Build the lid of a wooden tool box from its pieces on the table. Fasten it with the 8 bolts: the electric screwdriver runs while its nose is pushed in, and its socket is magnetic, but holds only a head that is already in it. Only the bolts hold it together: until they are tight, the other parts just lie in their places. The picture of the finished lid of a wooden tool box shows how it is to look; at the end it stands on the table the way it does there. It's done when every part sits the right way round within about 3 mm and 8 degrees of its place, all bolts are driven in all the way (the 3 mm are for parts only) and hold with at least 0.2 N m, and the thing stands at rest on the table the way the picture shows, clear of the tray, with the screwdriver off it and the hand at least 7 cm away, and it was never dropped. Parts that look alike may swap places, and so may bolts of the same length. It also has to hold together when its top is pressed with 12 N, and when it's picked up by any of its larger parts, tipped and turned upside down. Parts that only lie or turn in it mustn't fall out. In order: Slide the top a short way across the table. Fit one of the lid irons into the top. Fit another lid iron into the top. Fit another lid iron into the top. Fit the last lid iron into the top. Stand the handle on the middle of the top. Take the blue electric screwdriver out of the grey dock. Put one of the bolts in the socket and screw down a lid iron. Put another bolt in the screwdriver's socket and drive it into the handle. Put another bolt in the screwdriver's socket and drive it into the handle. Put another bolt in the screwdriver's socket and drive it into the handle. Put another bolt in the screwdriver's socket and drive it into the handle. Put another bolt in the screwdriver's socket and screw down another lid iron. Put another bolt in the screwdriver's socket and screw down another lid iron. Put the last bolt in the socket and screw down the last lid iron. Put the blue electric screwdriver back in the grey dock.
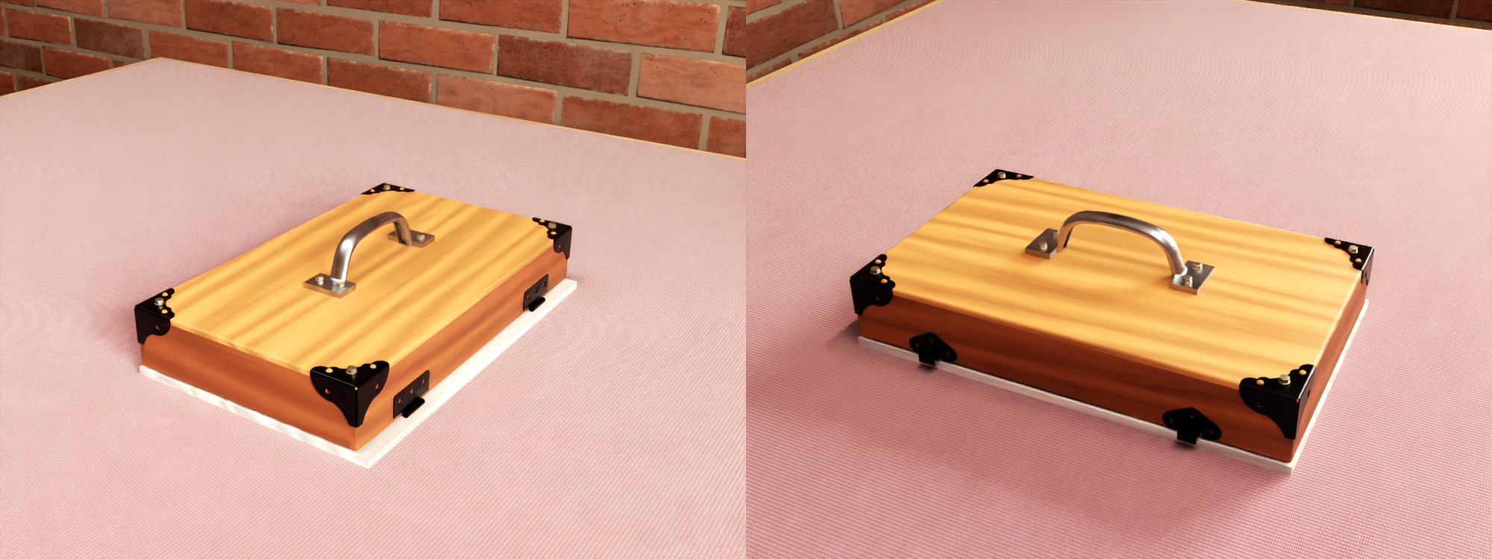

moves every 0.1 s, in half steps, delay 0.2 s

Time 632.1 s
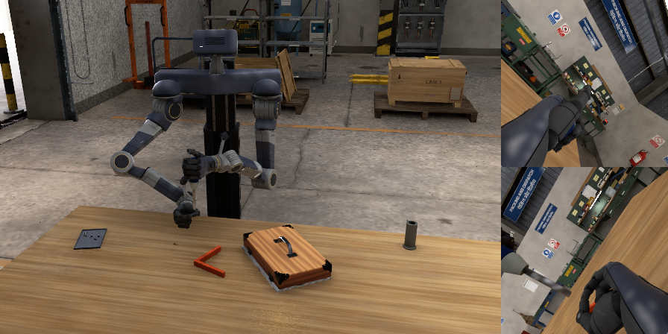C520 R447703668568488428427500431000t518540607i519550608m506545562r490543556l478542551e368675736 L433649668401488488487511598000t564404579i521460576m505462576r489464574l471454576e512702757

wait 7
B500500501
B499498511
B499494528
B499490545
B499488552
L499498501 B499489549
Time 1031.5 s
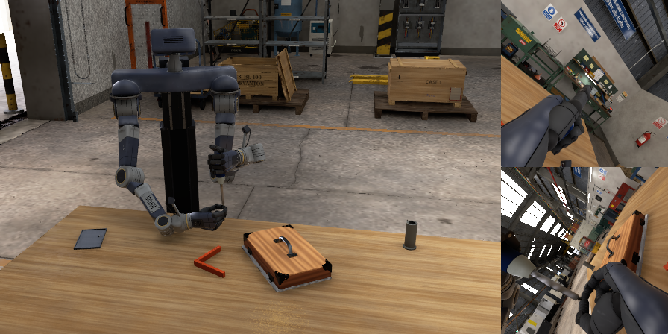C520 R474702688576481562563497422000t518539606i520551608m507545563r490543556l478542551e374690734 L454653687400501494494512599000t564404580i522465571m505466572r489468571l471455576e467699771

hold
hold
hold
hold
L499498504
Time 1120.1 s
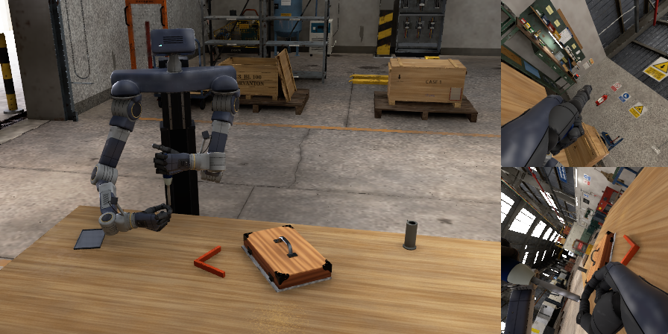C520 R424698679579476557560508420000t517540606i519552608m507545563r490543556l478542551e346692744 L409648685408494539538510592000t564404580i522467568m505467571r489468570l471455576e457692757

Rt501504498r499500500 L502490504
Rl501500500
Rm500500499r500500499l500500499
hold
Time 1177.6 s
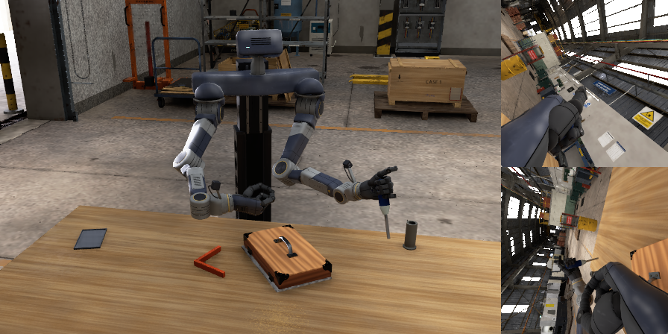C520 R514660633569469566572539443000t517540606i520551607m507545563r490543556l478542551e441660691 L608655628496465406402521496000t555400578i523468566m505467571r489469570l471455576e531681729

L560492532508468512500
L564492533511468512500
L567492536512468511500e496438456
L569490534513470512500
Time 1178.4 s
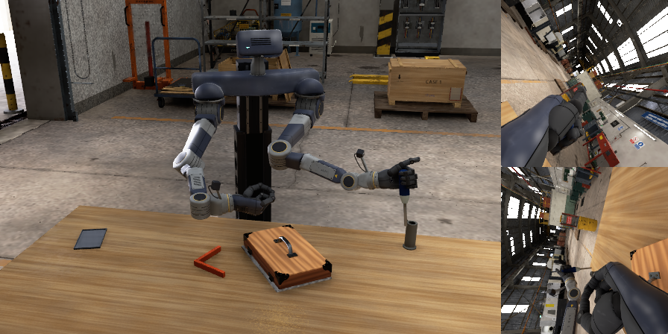C520 R514660633569468566572539443000t517540606i520551607m507545563r490543556l478542551e441660691 L638654642543481412412510454000t555400578i523468566m505467571r489469570l471455576e528656712

L541494523510486506500e520468480
L532496518510490506500
L523494513507492504500
L515494510506494503500
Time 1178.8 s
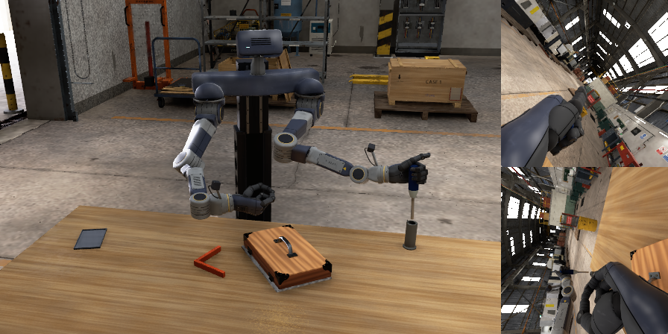C520 R514660633569469566572539443000t517540606i520551607m507545563r490543556l478542551e441660691 L648654647554491416417510445000t555400578i523468566m505467571r489469570l471455576e532649708

hold
hold
hold
hold
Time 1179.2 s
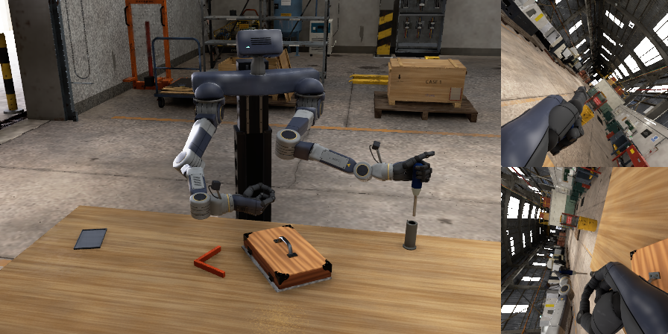C520 R514660633569469566572539443000t517540606i520551607m507545563r490543556l478542551e441660691 L651653648557495418419511443000t555400578i523468566m505467571r489469570l471455576e533646707

hold
L500498503
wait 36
L499498501
L496502502
L494506500
L494508500
L494506500
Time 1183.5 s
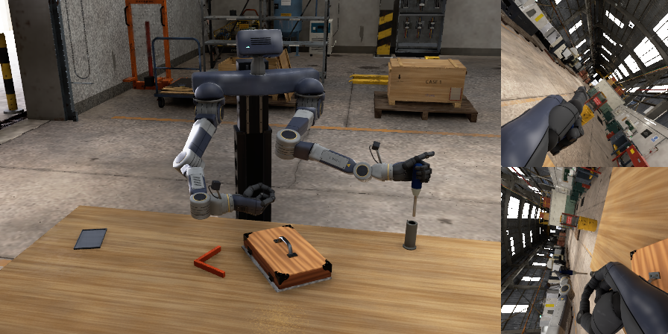C520 R514660633569469566572539443000t517540606i520551607m507545563r490543556l478542551e441660691 L651654648557494418419511443000t555400578i523468566m505467571r489469570l471455576e532647707

L496508502
L499510501
L500510503
L500508503
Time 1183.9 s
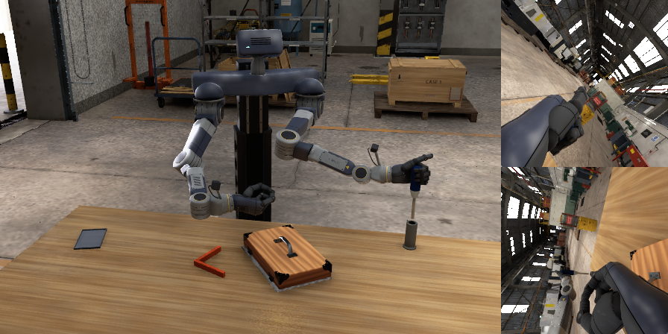C520 R514660633569469566572539443000t517540606i520551607m507545563r490543556l478542551e441660691 L650656647557494418419511443000t555400578i523468566m505467571r489469570l471455576e532647707

L500508503
L500508503
L499510504
L500508503
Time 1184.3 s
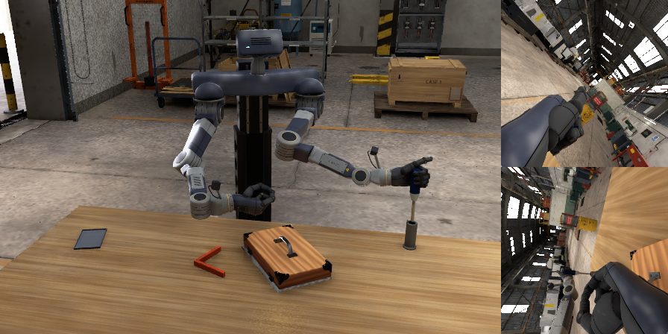C520 R514660633569469566572539443000t517540606i520551607m507545563r490543556l478542551e441660691 L650659647557494418419510443000t555400578i523468566m505467571r489469570l471455576e533648707

L500508503
L500508503
L500510503
L500510503
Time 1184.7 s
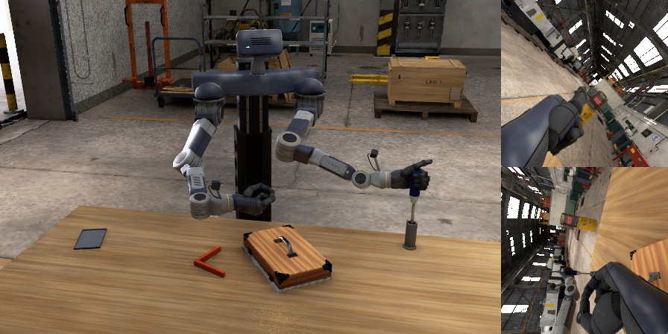C520 R514660633569469566572539443000t517540606i520551607m507545563r490543556l478542551e441660691 L650661647557494418419511443000t555400578i523468566m505467571r489469570l471455576e533650708

L500510503
L499508501
L497508503
L497508503
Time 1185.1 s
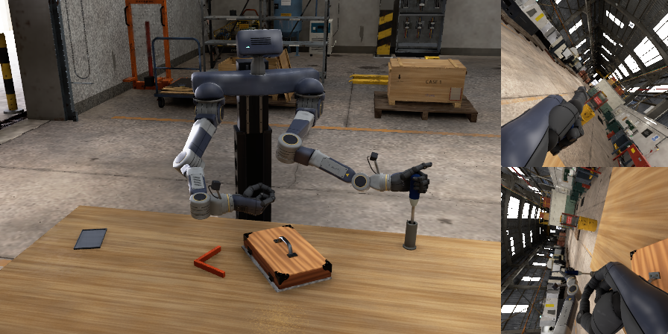C520 R514660633569469566572539443000t517540606i520551607m507545563r490543556l478542551e441660691 L650664647557494418419511443000t555400578i523468566m505467571r489469570l471455576e534651708

L500508503
L500508503
L500510503
L500510503
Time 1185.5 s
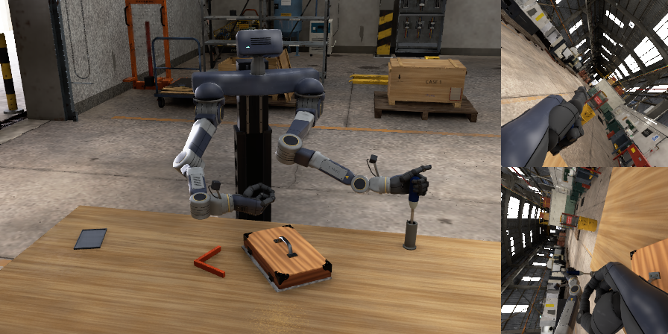C520 R514660633569469566572539443000t517540606i520551607m507545563r490543556l478542551e441660691 L650666647557494418419510443000t555400578i523468566m505467571r489469570l471455576e534652708

L500508503
L500508503
L500508503
L500508503
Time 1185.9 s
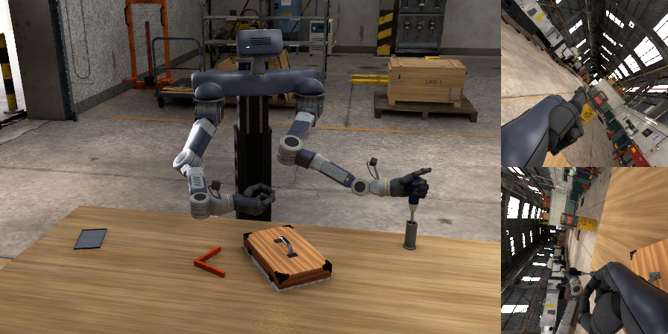C520 R514660633569469566572539443000t517540606i520551607m507545563r490543556l478542551e441660691 L650669647557494418419511443000t555400578i523468566m505467571r489469570l471455576e535653708

L500506503
hold
hold
hold
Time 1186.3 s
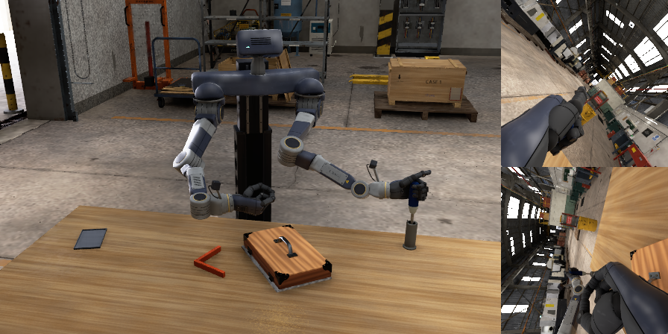C520 R514660633569469566572539443000t517540606i520551607m507545563r490543556l478542551e441660691 L650671647557494418419511443000t555400578i523468566m505467571r489469570l471455576e536654708

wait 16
L500500503
L501504501
L501508501
L500510503
L500510506
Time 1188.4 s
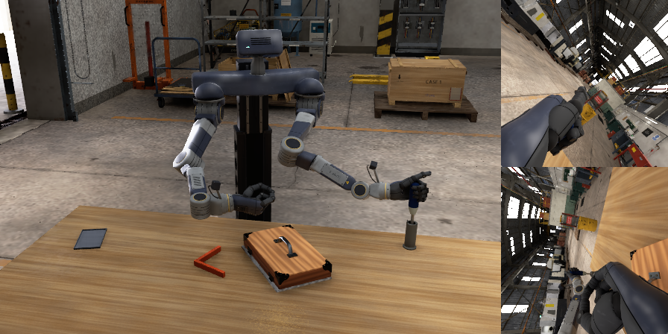C520 R514660633569469566572539443000t517540606i520551607m507545563r490543556l478542551e441660691 L650672647557494418419510443000t555400578i523468566m505467571r489469570l471455576e536655708

L499508504
L499508501
L499508501
L500508503
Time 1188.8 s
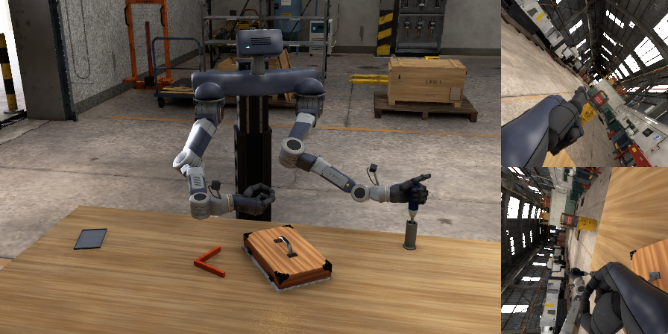C520 R514660633569469566572539443000t517540606i520551607m507545563r490543556l478542551e441660691 L650675647557494418419510443000t555400578i523468566m505467571r489469570l471455576e537656708

L500508503
L500508503
L500510503
L500510503
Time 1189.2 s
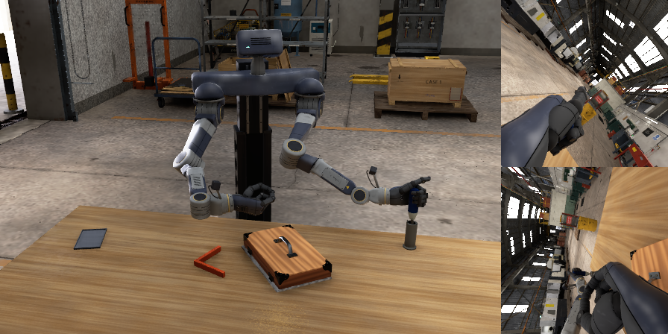C520 R514660633569469566572539443000t517540606i520551607m507545563r490543556l478542551e441660691 L650677647557494418419511443000t555400578i523468566m505467571r489469570l471455576e538657709

L500508503
L500508503
L500508503
L500508503
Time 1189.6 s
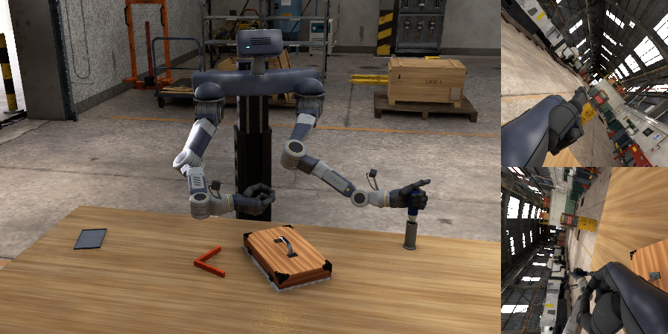C520 R514660633569469566572539443000t517540606i520551607m507545563r490543556l478542551e441660691 L650680647557494418419510443000t555400578i523468566m505467571r489469570l471455576e539658709

L499508501
L497510503
L500510503e506512503
L500510503
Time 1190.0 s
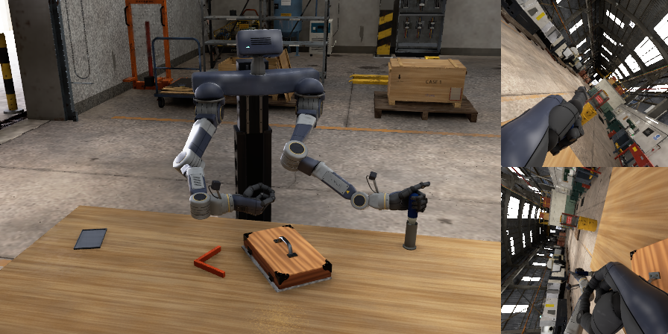C520 R514660633569469566572539443000t517540606i520551607m507545563r490543556l478542551e441660691 L650682647557494418419511443000t555400578i523468566m505467571r489469570l471455576e539659709

L497510503
L499512504
L500498503
hold
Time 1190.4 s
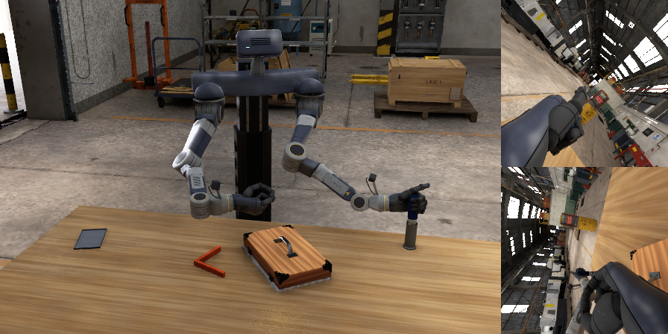C520 R514660633569469566572539443000t517540606i520551607m507545563r490543556l478542551e441660691 L650683647557494418419511443000t555400578i523468566m505467571r489468570l471455576e540661710

hold
hold
hold
hold
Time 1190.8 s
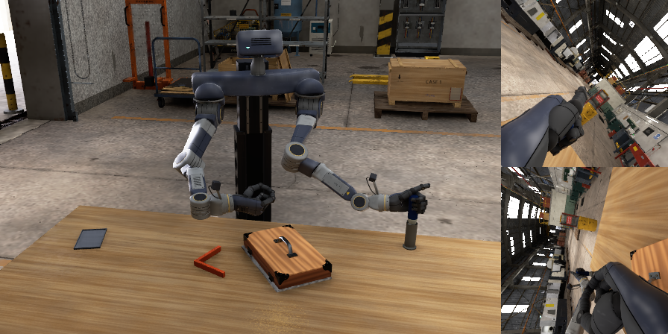C520 R514660633569469566572539443000t517540606i520551607m507545563r490543556l478542551e441660691 L650683647557495418419511443000t555400578i523468566m505467571r489469570l471455576e540660709

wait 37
L499498504500500500500i499498495m500496493
Lt501501501i499499509m500499498
Lt505504503i499479544m500492527r500499507l500500501
Lt509506505i504427553m500448556r499474543l499488518
Lt514509505i512391518m501389536r494419548l492457526
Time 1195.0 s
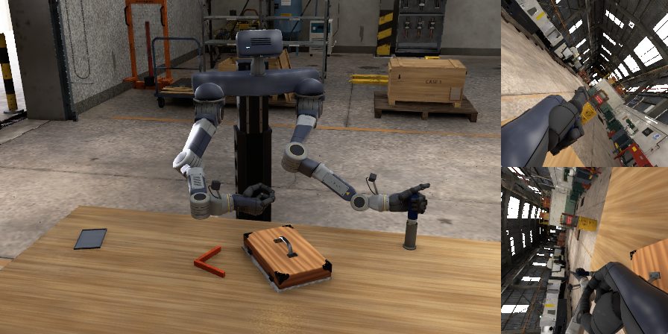C520 R514660633569469566572539443000t517540606i520551607m507545563r490543556l478542551e441660691 L650683647557494418418511443000t556401579i521467580m505468576r489469572l471455577e540661710

Lt508508506i513407485m501389503r489390516l485428508
L500500500t505506504r489413486l483436489
Li503488487l487467483
Lt502501500i501497495m500490489r498489488l493491490
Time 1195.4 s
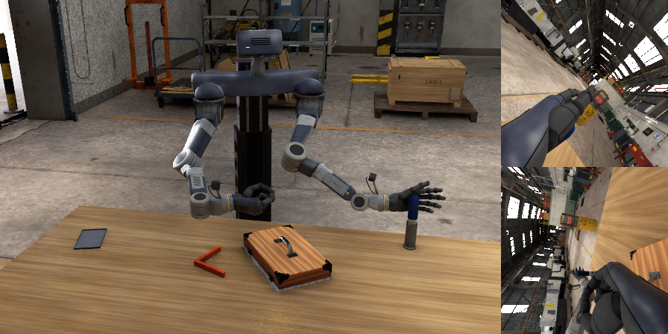C520 R514660633569469566572539443000t517540606i520551607m507545563r490543556l478542551e441660691 L650683647557494418419511443041t567411585i533357598m506353608r479365608l458388595e540661710

Lt501501501r499494492l496496494
Lm500496495
L499498507i500499500
L498498520r500496495l500499499
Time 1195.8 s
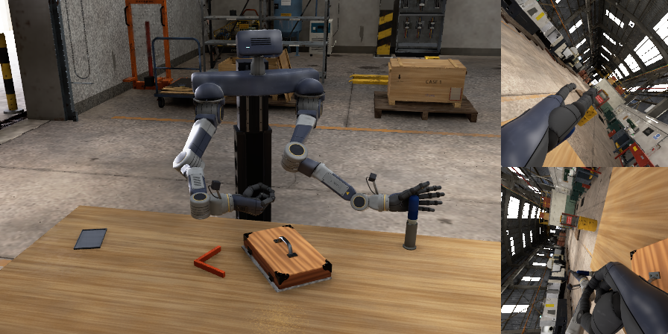C520 R514660633569469566572539443000t517540606i520551607m507545563r490543556l478542551e441660691 L650683647557495418419511443049t569412587i534354593m506343598r477356598l450377583e540660710

L498498533
L497498548
L496498558
L497498564
